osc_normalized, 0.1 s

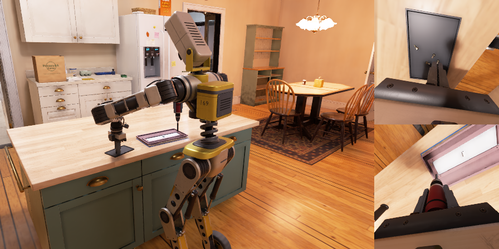R 417 -283 174, 0 0 -100, 50 87 0, 35. L 450 206 15, 0 0 -100, -100 2 0, 2. Base. Camera -730 1027 620, 60 -74 -30, -77 -63 2

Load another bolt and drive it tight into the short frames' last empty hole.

[0.000, 0.000, 0.000, 0.000, 0.000, 0.000, 1.00, -0.001, -0.001, 0.003, 0.000, 0.000, 0.000, 0.99, 0.000, 0.000, 0.000]
